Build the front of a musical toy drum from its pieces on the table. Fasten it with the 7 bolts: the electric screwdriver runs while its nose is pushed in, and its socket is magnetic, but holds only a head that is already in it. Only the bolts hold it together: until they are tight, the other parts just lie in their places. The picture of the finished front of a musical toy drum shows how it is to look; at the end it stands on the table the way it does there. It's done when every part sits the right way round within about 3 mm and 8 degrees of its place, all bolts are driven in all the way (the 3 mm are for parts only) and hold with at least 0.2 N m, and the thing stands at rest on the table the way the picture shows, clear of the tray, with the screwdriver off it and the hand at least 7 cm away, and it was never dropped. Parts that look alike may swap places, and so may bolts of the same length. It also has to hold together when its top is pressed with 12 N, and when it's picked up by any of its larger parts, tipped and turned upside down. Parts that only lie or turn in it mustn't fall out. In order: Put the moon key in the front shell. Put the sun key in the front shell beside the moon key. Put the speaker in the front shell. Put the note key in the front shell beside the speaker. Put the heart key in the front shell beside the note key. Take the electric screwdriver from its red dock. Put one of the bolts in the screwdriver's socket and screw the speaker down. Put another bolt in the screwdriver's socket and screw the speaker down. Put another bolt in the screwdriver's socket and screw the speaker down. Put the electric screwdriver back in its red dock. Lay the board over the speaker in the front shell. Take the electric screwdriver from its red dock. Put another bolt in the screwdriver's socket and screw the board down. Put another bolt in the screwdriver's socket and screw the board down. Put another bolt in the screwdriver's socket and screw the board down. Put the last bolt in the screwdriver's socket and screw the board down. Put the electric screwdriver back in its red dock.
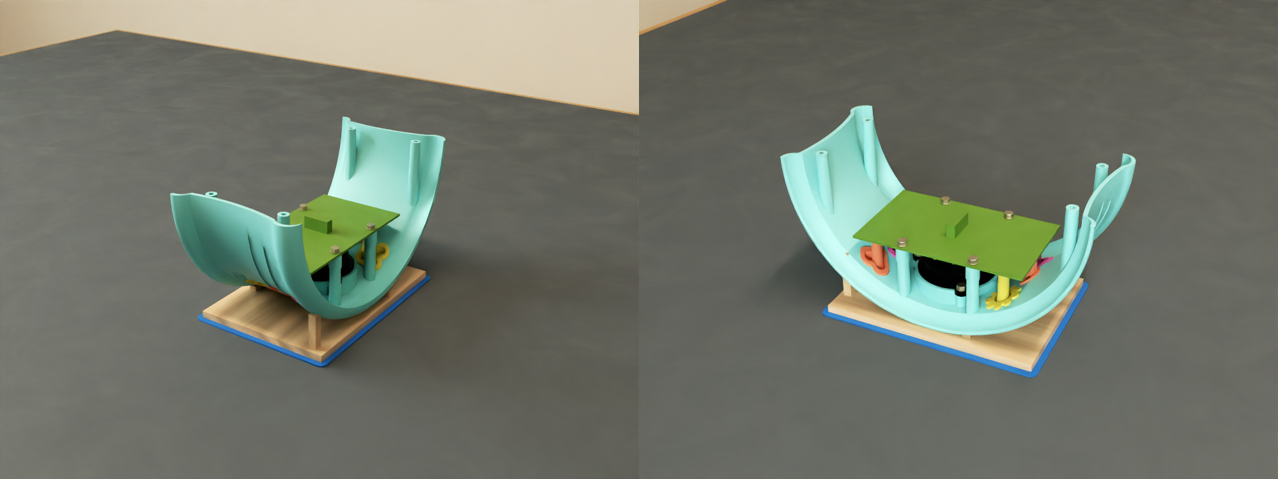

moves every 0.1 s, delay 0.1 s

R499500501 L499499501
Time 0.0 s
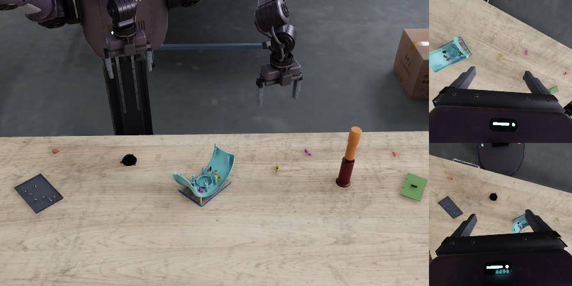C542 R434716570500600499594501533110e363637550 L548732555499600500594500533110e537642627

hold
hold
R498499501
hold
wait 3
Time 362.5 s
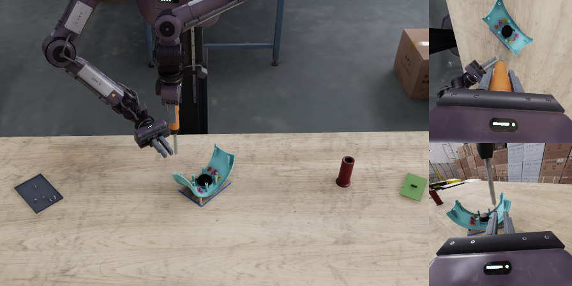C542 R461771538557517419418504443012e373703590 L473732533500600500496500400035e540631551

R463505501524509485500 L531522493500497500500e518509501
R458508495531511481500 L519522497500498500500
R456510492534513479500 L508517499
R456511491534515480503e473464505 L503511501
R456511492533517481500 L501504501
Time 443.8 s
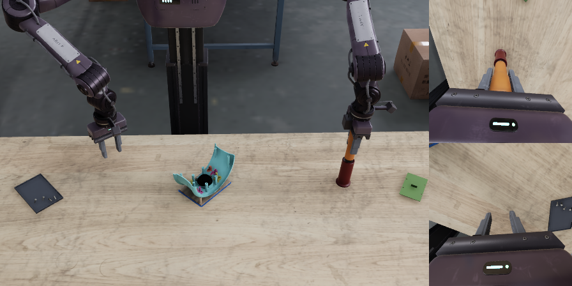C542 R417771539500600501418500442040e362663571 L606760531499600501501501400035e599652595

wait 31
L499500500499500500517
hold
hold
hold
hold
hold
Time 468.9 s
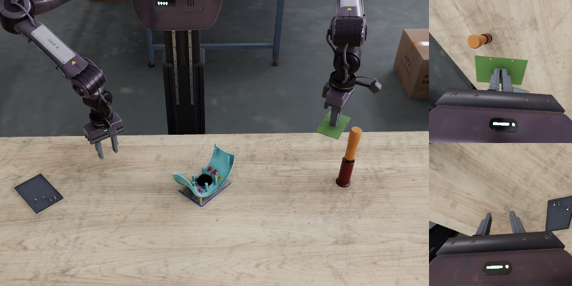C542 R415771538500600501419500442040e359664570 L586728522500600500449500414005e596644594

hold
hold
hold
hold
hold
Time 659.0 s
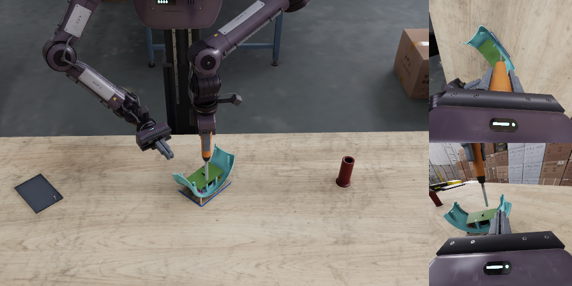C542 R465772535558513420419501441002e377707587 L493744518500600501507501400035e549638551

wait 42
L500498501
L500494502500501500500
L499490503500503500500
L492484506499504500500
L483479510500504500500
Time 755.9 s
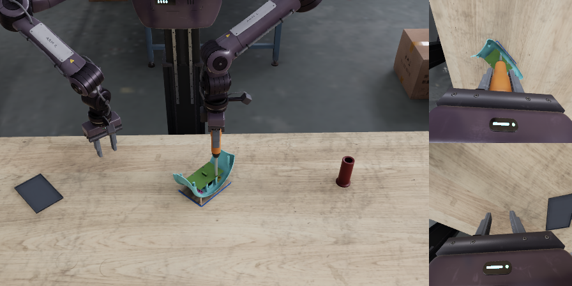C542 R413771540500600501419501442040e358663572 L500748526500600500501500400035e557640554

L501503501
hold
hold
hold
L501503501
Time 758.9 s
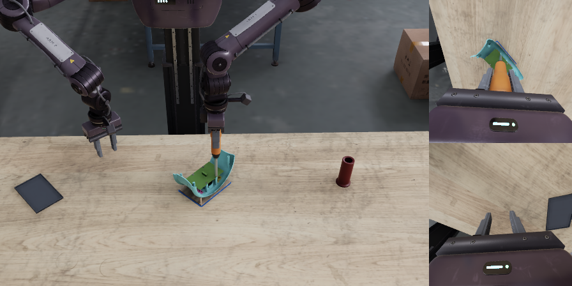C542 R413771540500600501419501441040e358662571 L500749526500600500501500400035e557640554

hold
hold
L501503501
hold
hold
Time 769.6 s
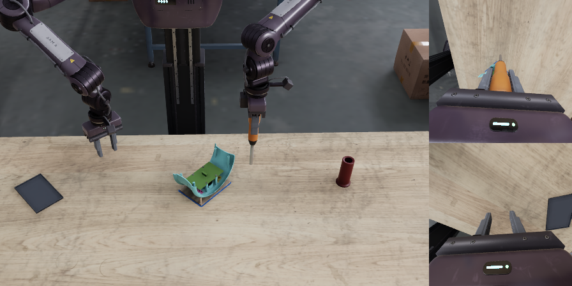C542 R413771540500600501419501442040e358662572 L534737528500600500501500400035e585635577

L551491504
L551490503
L551490503
L551491503
L550493504
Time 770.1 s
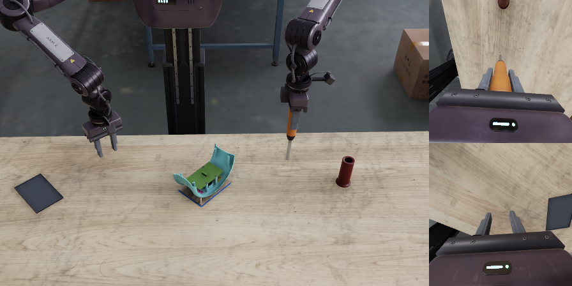C542 R413771540500600501419501442040e358662572 L563733530499600500501500400035e595639594

L549495504
L550496504
L551496504
L552494504500499499500
L548496503
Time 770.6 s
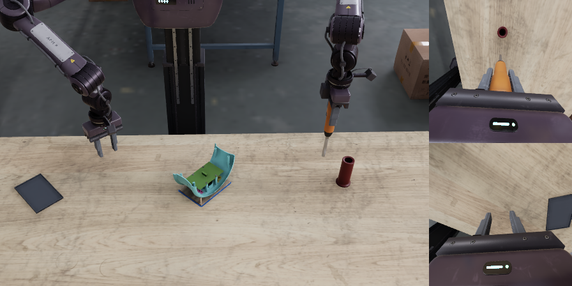C542 R413771540500600501419501442040e358662572 L591731531499600500501500400035e599643603

L540503501
L528511499
L512521499
L502528500e498510491
L498531502
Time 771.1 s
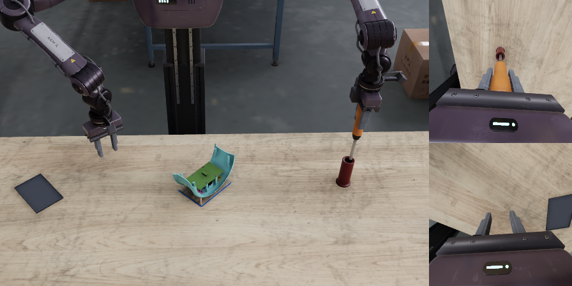C542 R413771540500600501419501441040e358663572 L608739531500600501502501400035e598646601

L497531502
L497528501e497510489
Re503499497 L498524501
L498517501e497507491
L498509501
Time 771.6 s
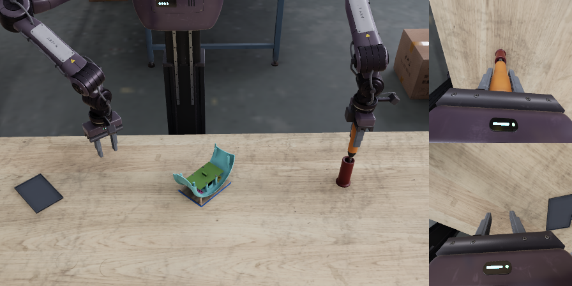C542 R413771540500600501419501441040e358663572 L607754531500600501502501400035e597650597

hold
L498497501
hold
hold
hold
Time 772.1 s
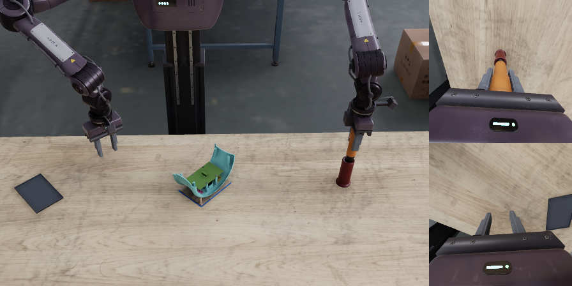C542 R413771540500600501419501442040e358663572 L607757531500600500502500400035e597651597

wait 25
L499499501
L498502501
L497504501
L497504501e499506496
L498503501
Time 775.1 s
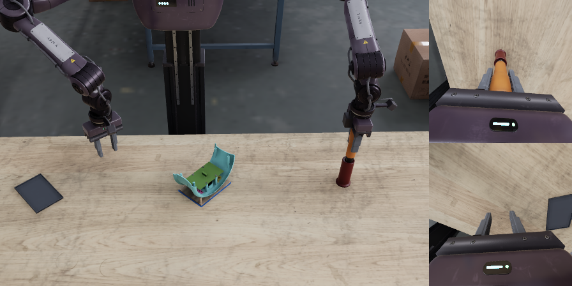C542 R413771540500600501419501441040e358663572 L606759531500600500502500400035e597653596

L499502502
L499501501
hold
hold
hold
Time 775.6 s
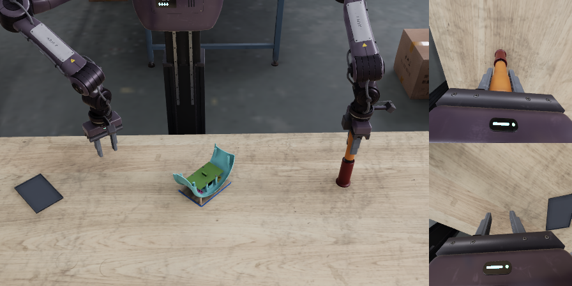C542 R413771540500600501419501441040e357664572 L606760531500600500502500400035e597653596

hold
hold
hold
hold
L499500501500500500518
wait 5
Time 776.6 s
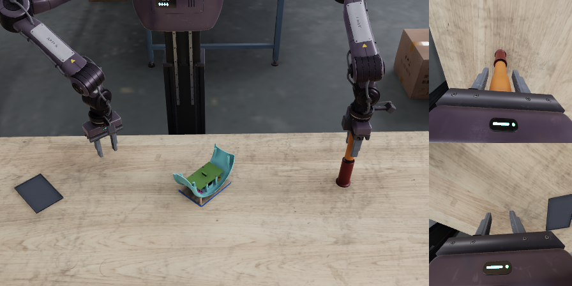C542 R413771540500600501419501441040e358664572 L606761531500600501502501400053e597654595

L499496501
L500492501
L500486501
L499476501
L498467502
L498461502
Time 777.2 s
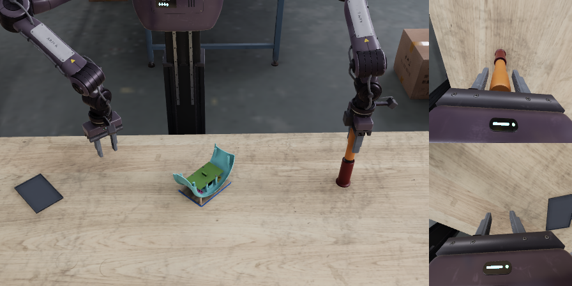C542 R413771540500600501419501441040e357664572 L606753531500600500502500400053e598651599

L499462503
L498467502
L499475501500500500505
L499484500
L499490501
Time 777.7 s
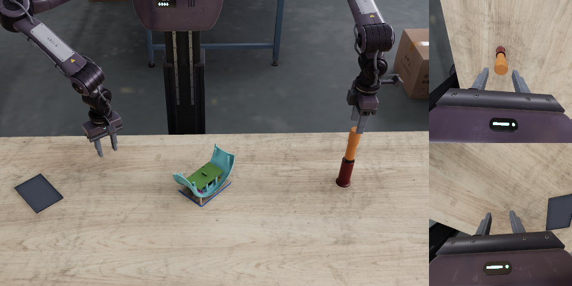C542 R413771540500600501419501442040e358664572 L606736531500600500502500400053e599649603

hold
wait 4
L499499501500500500503
hold
hold
hold
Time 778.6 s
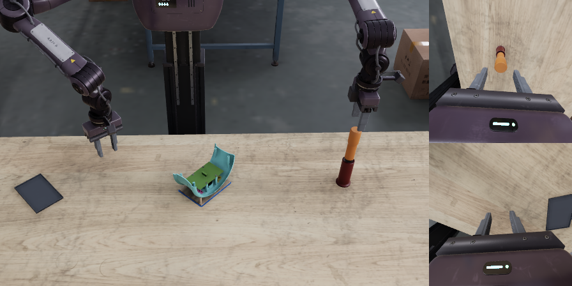C542 R413771540500600501419501441040e358664572 L606735531500600500502500400058e599649603

L498499501500500500503
L498499501500500500494
hold
hold
L499498501500500500504
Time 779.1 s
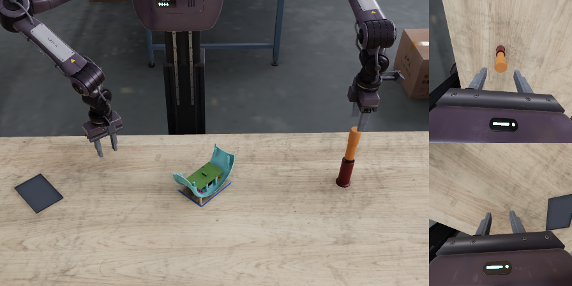C542 R413771540500600501419501442040e357664572 L606735531500600500502500400055e599649603

hold
hold
hold
hold
hold
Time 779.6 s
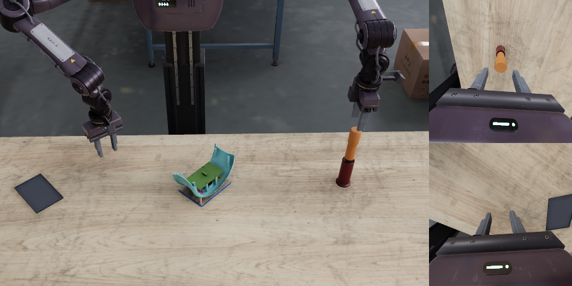C542 R413771540500600501419501441040e357664572 L606734531499600500502500400055e599649603

hold
hold
hold
hold
hold
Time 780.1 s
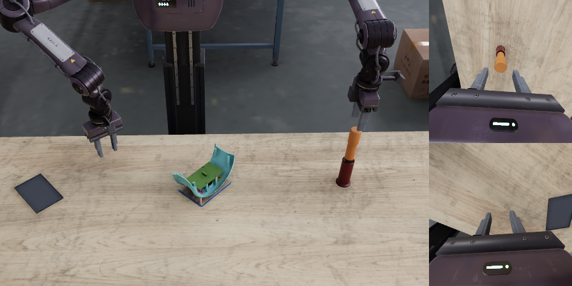C542 R413771540500600501419501441040e357664572 L606734531499600500502500400055e599649603

done
